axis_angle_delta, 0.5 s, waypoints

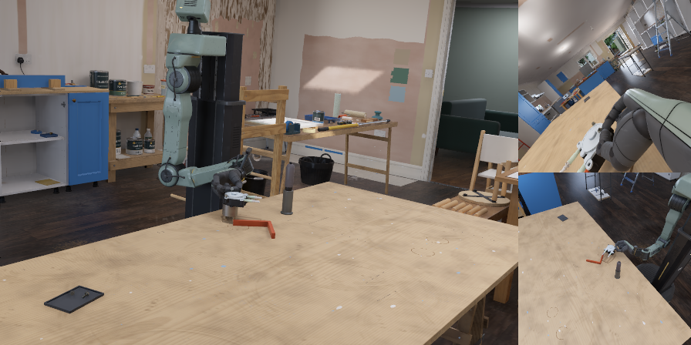R 226 420 94, 48 83 -28, 87 -50 0, 0, tips 22 48 129, 25 65 131, 8 54 76, -13 52 67. Base. Camera 1712 1700 615, -77 -60 -22, -63 78 7

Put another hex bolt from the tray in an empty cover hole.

position: 0.1 0.0 -0.4; thumb: 0.1 0.6 -0.3; index: 0.1 -0.6 -0.3; middle: 0.0 -0.1 0.1; ring: 0.0 0.0 0.1
base: 0.0 0.0 0.0
